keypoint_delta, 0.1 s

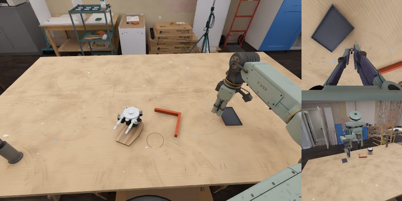R 310 499 467, -5 100 1, -69 -3 -72, 11. Base. Camera 554, 0 68 73, 100 0 0

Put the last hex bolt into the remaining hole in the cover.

R451495506491500494509500506
